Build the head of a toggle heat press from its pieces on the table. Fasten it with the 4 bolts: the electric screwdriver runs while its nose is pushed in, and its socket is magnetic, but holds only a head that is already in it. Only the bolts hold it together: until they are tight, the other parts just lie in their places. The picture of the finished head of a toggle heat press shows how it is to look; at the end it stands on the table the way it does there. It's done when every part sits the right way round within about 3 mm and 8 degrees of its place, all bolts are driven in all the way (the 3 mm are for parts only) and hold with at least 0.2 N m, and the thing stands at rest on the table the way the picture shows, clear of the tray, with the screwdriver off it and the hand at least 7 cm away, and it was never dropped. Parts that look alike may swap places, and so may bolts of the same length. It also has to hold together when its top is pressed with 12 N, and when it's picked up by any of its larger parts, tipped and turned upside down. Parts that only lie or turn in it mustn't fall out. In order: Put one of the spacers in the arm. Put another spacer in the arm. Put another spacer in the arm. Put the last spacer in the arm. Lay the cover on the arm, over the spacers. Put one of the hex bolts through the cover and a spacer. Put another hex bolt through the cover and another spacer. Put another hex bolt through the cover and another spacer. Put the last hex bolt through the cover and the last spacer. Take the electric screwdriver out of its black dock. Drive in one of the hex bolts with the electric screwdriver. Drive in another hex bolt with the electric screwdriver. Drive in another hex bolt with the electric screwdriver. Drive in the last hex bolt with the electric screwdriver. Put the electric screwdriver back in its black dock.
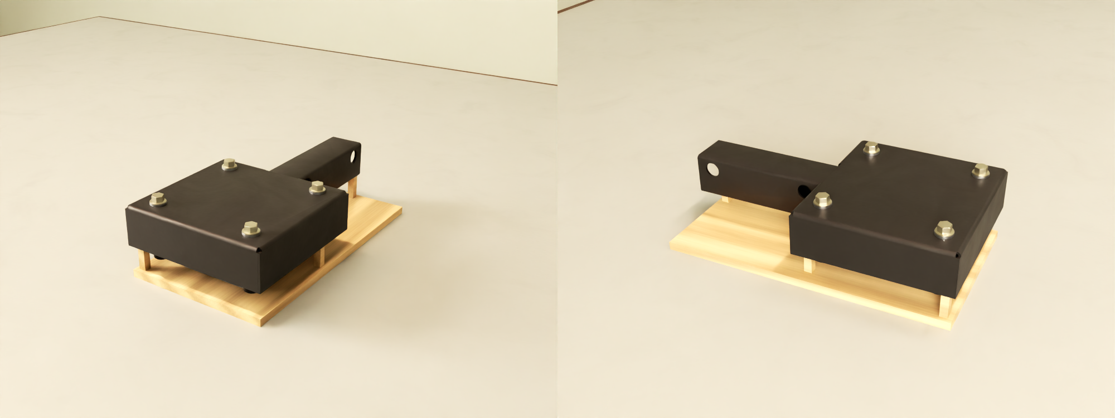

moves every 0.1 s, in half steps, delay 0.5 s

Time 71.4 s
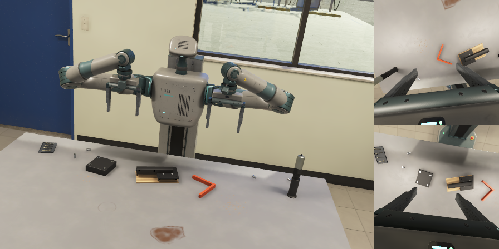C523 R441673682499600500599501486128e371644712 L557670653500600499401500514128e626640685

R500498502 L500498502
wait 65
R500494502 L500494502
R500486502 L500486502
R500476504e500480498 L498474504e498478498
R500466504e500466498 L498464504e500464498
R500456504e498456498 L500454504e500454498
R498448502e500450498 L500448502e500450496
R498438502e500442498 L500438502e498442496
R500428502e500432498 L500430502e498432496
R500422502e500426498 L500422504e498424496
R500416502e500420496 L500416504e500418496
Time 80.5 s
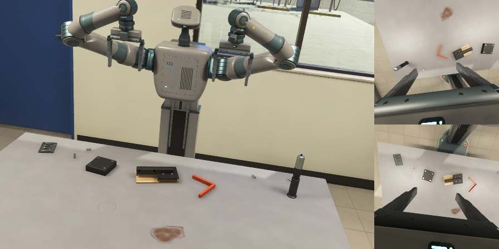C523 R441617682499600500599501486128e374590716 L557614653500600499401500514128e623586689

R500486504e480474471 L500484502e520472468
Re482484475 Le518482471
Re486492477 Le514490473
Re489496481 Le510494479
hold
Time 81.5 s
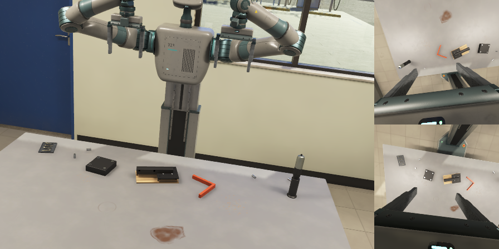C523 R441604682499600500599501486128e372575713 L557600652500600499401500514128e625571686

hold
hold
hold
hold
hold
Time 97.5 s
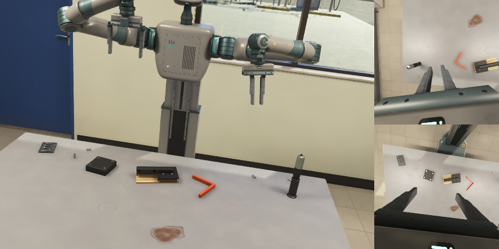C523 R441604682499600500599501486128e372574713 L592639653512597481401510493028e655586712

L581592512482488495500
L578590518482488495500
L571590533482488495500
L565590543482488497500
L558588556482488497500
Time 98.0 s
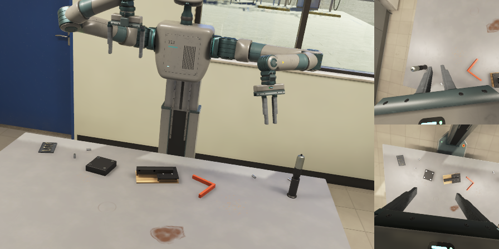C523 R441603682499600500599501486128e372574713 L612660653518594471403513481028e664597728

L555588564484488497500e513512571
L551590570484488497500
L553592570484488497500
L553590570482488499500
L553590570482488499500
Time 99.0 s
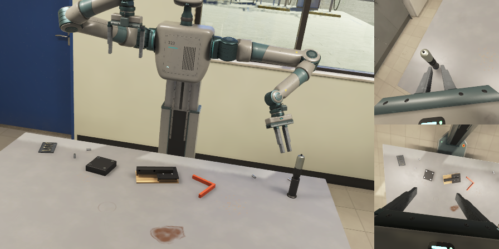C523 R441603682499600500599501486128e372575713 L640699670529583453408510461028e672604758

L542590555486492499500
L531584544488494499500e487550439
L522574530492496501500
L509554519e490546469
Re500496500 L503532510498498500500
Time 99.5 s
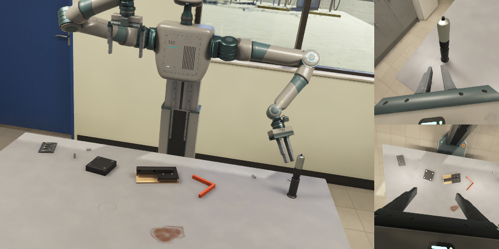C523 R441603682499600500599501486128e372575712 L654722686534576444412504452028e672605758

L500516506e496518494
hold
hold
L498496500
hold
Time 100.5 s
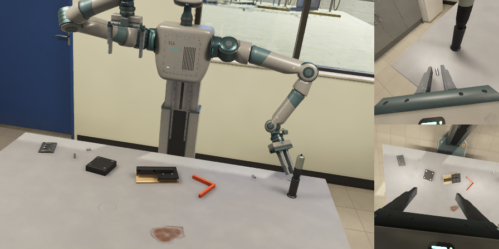C523 R441603682499600500599501486128e372575713 L661742695537571440415499448028e669617746

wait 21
L500500502
L500504502500496500500
L500512502500494500500
L500522502500490498500
L500528502500490498500
L498528502
L498524502
L498516502
L498510502
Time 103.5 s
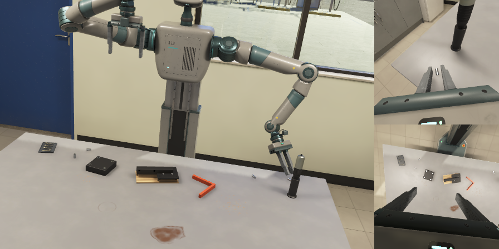C523 R441603682499600500599501486128e372575713 L661743695538571440416499446028e668618745

hold
hold
hold
L498496502500500500472
hold
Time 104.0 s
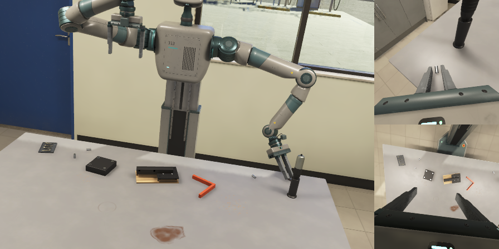C523 R441603682499600500599501486128e372575713 L661749695541571442418500443028e666623741

hold
hold
hold
hold
hold
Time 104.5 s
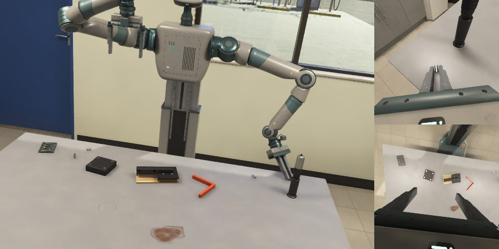C523 R441603682499600500599501486128e372575713 L661750695541571442418500443011e666624740

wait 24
L500492502
L496482502
L492466503502500502500
L476456500504500504500
L456452495507500510500
L427458488511500515500
L400472482516498521500
L380486477520498525500
L370494476522498526500
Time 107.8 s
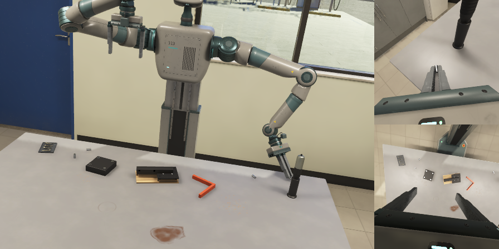C523 R441603682499600500599501486128e372575713 L660747695540571443418500442010e667622742

L366496474522498528500
L364494476522498528500
L364494478524498528500e477518442
L364492478524498528500
L364492476524498528500
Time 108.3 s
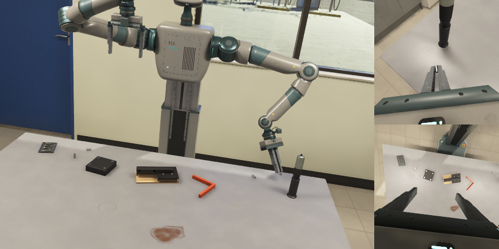C523 R441603682499600500599501486128e372575713 L644740692532580450419496441010e668616744

L364494478524496526500
L364492478526496526500e458524419
L364490476526496526500
L364490476526498526500
L364490478526498526500e443520414
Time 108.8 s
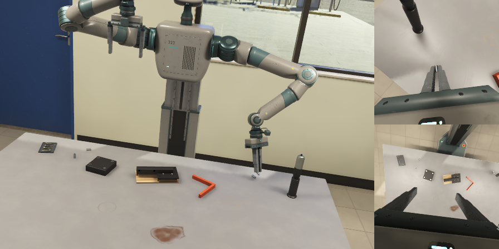C523 R441603682499600500599501486128e372574713 L612739686513594468422489438010e664620733

L364490480526496526500
L364488478526496524500
L364488478526496524500
L364488478526496524500e426522425
L366488478526496524500
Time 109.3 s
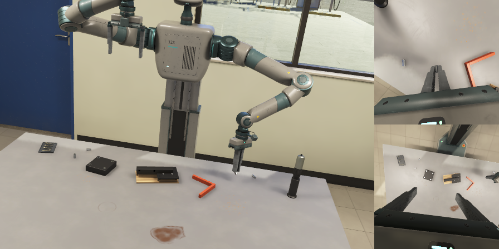C523 R441604682499600500599501486128e372574713 L583738681495599487426487434010e655626716

L366486478528496524500
L366488478528496524500
L366488478528496524500e411536443
L366488478528498524500
L366486478528498522500
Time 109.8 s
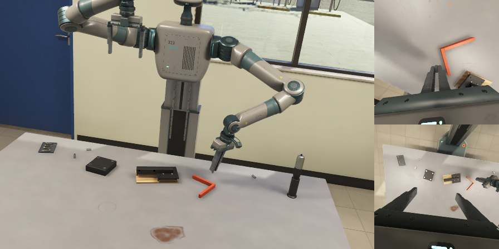C523 R441603682499600500599501486128e372574713 L556736676479598505430488430010e641631699

L366486480528498522500
L368488480528496522500
L378494481526496520500
L394506484521496518500e400550484
L421520488517498513500
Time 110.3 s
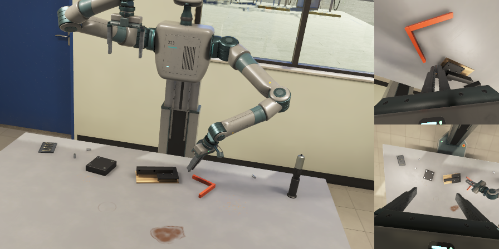C523 R440604682499600500599501486128e372574713 L524734670461588526434493425010e623638686

L449532492511498509500
L474534498
L490526501
L496514502
hold
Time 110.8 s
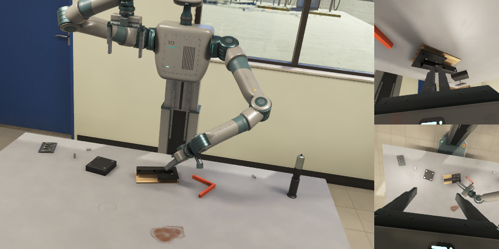C523 R440603682499600500599501486128e372574713 L497734666448574542436499423010e601649679

hold
hold
hold
hold
L502498502
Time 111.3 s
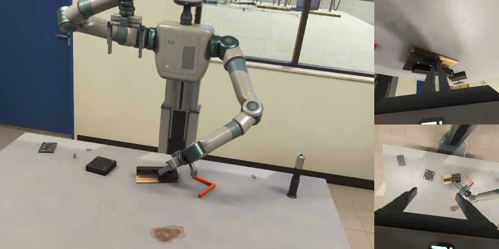C523 R440604682499600500599501486128e372574713 L492740665446571545436500423010e592655680

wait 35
L500500500
L500502496
L500504494
L500504496
L502504498
L502504502
L502502502
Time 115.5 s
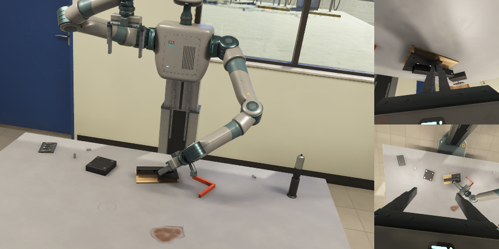C523 R440604682499600500599501486128e372574713 L492740665446571544436500423010e592655680

L500502502
hold
hold
hold
hold
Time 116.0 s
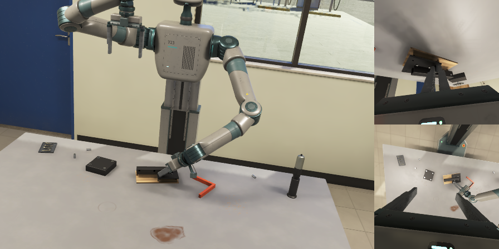C523 R440604682499600500599501486128e372574713 L492741664446571544436500423010e590656680

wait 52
R500498502500500500460 L502502502500500500514
R498504504500500500460 L502502502500500500510
R494514506500500500460e491504509
R485532509500502500460e476504526 L500494502
R473554514500504500460e461500543 L500490504
R463578517500504500480e450502558 L504476502498500498500
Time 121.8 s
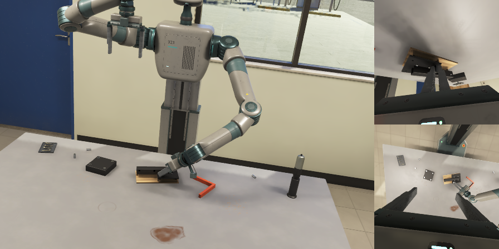C523 R440604682499600500599501486128e372574713 L492741664446571545436500423010e590656680

R453596520498504500500e445516562 L510460501
R450608522498504500500 L528450498496500494500
R448610522500506498500 L552444494491500489500
R448612522500506500500e452568552 L581452488485500483500
R448612524500506500500 L607462482480500477500e574428492
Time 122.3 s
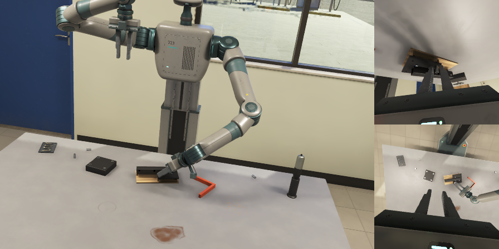C523 R438609683499600500599501485034e368574717 L492741664446571545436500423020e590657680

R448612524500506500500 L625472480478500474500
R446610524 L633474478478502472500
R444610524500506500500 L635478480478502470500
R444612522 L635478478478500470500
R446612522498506500500 L637476478476500470500e565436517
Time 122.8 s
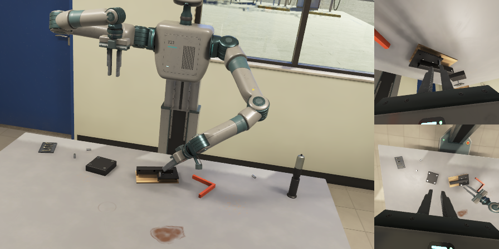C523 R427632687500600500598500482028e356583730 L499731662450577540436499423020e600647678

R448612522498506500500 L639474475476500470500
R448612522498506500500 L637474476476500470500
R446610522500506500500 L637474476478500470500
R444612522500506502500 L631478478478500472500e548458530
R444610522 L617480479480500473500
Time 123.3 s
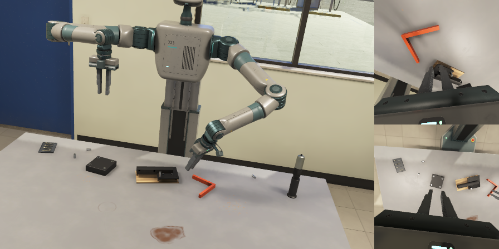C523 R414657691500600500597500478028e347597743 L527726657468591525436499423020e618632680

R446612522498506500500 L593484483484500479500
R444612522498506500500 L565488489489500485500
R443612520498506500500 L540492495493500490500
R443612520498506500500
R446612522
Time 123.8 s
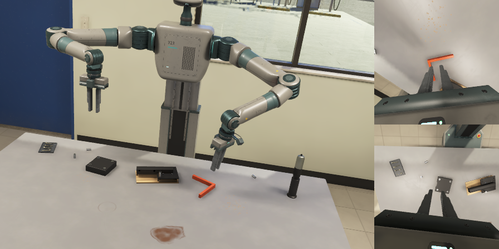C523 R402682696500600500596500473028e343607757 L557721652489599508436499423020e632620687

R446610524498506500500 L502498502
R450610522
R453610520500506502500
R463604517
R475592514e509530481
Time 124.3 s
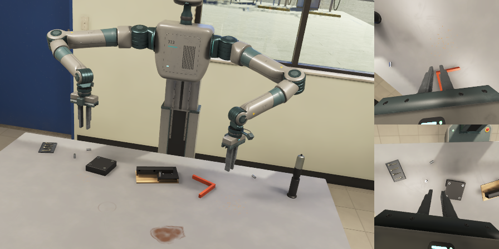C523 R390708700500600500595500469028e341613765 L571719649500600499436499423020e638617691

R484568507498502500500
R492544505
R498524502
hold
hold
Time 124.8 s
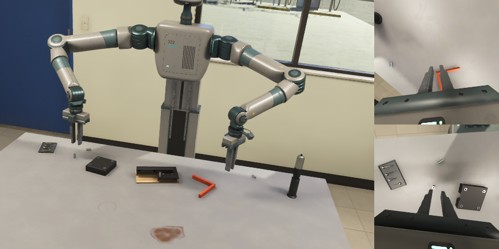C523 R379733704500600501594500466028e342620767 L571718649500600499436499423020e638616691

hold
hold
hold
hold
hold
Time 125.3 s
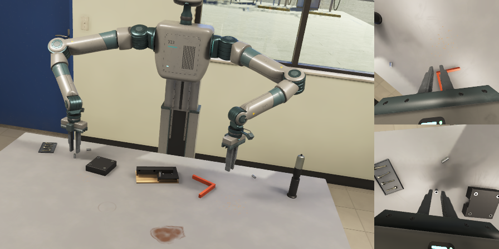C523 R377743705500600500594500465028e343624765 L571718649500600499436499423020e638617691

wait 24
R502502502
R502508502
R500516502
R500522502
R498524502
R500522502
R502518500
R502512500
R500504500498500502500
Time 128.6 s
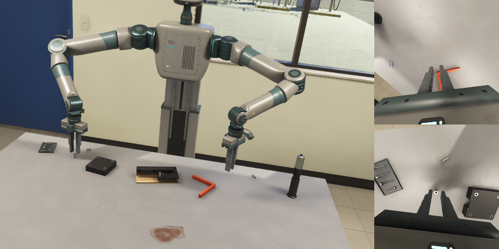C523 R377745705500600500594500465028e344625764 L571719649500600499436499423020e638617691

hold
hold
R500498502500500500472
hold
hold
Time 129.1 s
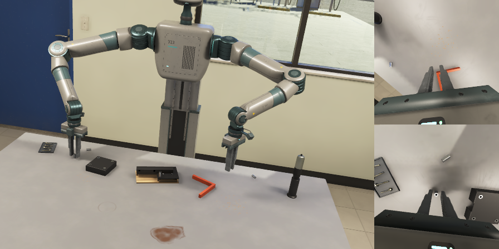C523 R377749705500600500594500465028e345627762 L571719649500600499436499423020e638617691

hold
hold
hold
hold
hold
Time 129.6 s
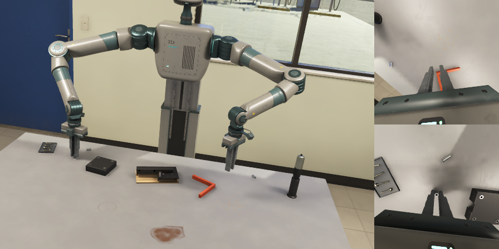C523 R377750705500600500594500465010e345627762 L571718649500600499436499423020e638616691

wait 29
R500494502
R502486502
R506470502
R516456499
R537450491
R561452485
R588462475
R608472470e521520432
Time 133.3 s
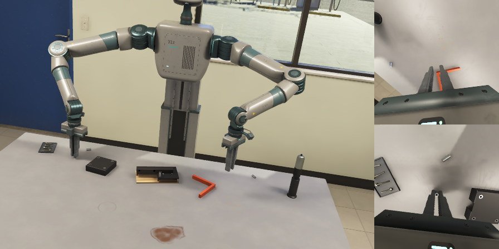C523 R377748705500600500594500465010e344627763 L571719649500600499436499423020e638617691

R622480467 Le496498494
R628484466
R630486468
R628486466
R630486466
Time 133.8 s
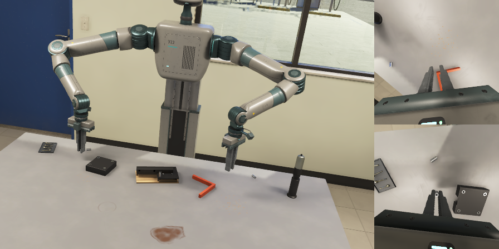C523 R388739702500600499594500465010e345625761 L571718649500600499436499423020e638617691

R630486466
R630486466
R628488466
R626486466e583528407
R624486469
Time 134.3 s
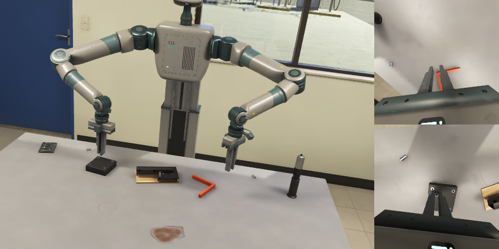C523 R416736694500600500594500465010e353633743 L571719649500600499436499423020e638616691

R624484469
R626486468
R628486466
R628486468
R628486466
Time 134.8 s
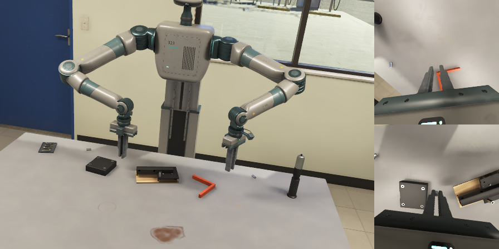C523 R444733686499600500594500465010e368641722 L571719649500600499436499423020e638616691

R626486466
R626486466
R624486469
R620490469
R610498472
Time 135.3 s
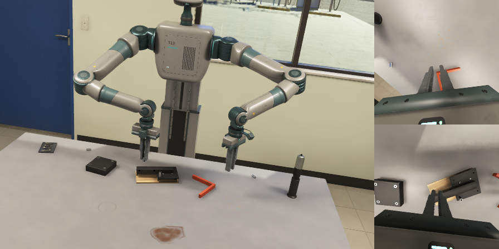C523 R472731678499600500594501465010e390646705 L572719649500600499436499423020e638616691

R589518477
R565538483
R537554491
R518554497
R504540502
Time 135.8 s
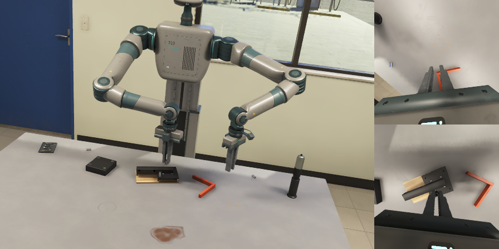C523 R500728671499600500594501465010e416648693 L572719649500600499436499423020e638616691

R500524502
hold
hold
hold
hold
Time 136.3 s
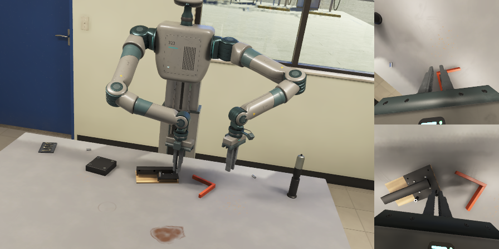C523 R511738668499600500594501465010e431652692 L572719649500600499436499423020e638616691

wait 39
R498500502
R496502504
R496504504
R496506504
hold
R498504502
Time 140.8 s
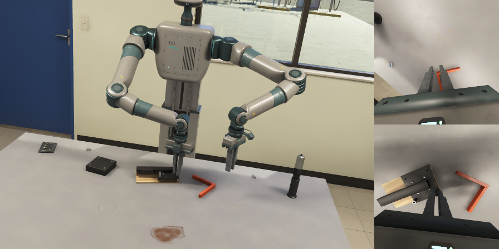C523 R511740668500600499594500465010e432654692 L572719649500600499436499423020e638616691

hold
R498502502
hold
hold
hold
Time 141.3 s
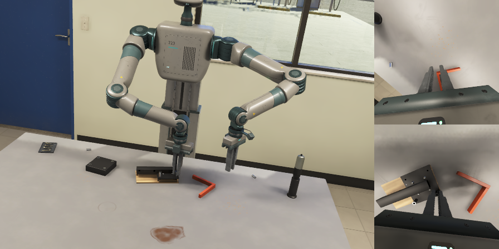C523 R511741668500600499594500465010e431654693 L572719649500600499436499423020e638616691

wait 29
R498496500
R500498500
hold
R500500502
hold
R498500502
hold
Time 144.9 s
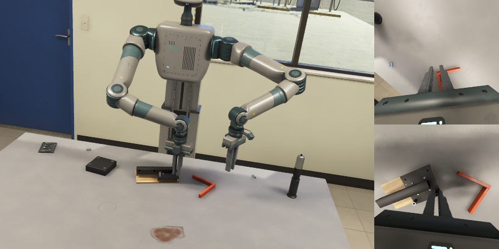C523 R511742668500600499594500465010e431655693 L572719649500600499436499423020e638616691

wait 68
R498500502500500500514 L498498502500502500507
R498500502500500500510 L505500508498502498500
L511504515494504496500
R498494502 L527512532487506491500
R498486502 L542518549481508485500
R492470503 L557526566475512482500
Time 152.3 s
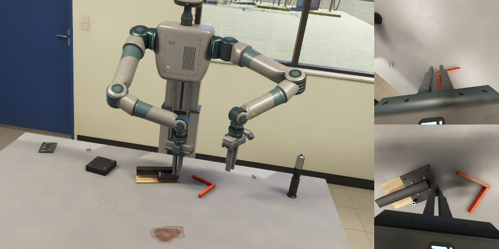C523 R511742668500600499594500465010e432655693 L572719649500600499436499423020e638616691

R486456503500502500500 L566530577470514478500
R466448503500508500500 L570534583468516474500
R444444502500514500500 L573534587466516473500e534532554
R414454503500522500500 L573532587466516473500
R392466506500528500500 L573530589468516472500
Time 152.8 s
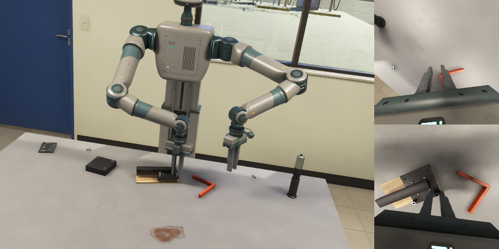C523 R511741668500600500594500465020e432654693 L576721653504600493433498425027e641617694

R376476507500532500500 L573530589468516470500
R372478506500532500500 L573530589468514468500e511552541
R370478506502532500500e389488545 L569532583470512470500
R370478508502532500500 L562538574472512474500
R370480508502534500500 L548544556478510480500e494564533
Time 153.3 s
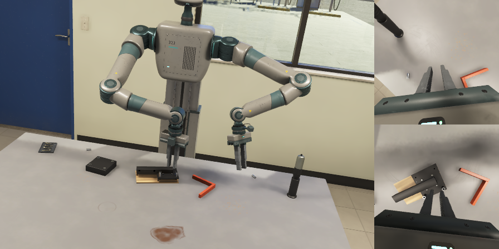C523 R504732668500600499592500460020e422649692 L590728669518594471425494434027e650623707

R370478506500534500500 L535548541485506483500e492560533
R370480506500534500500 L518542525
R368480506500534500500 L507532514e495532518
R368480506502532500500 L502516506
R370480504502532500500 L500506502
